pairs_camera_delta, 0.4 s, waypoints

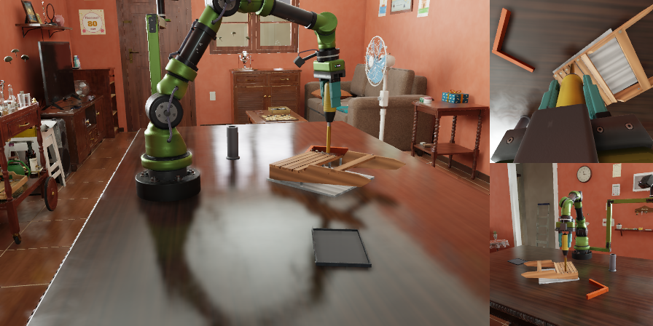R 255 -180 1291, 13 95 29, 36 23 -90, 37. Camera 382, -2 -96 -27

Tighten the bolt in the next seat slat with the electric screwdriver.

position x=+1 y=+4 z=+2 rotation rx=+0.3 ry=+0.1 rz=-0.4 grip=-10
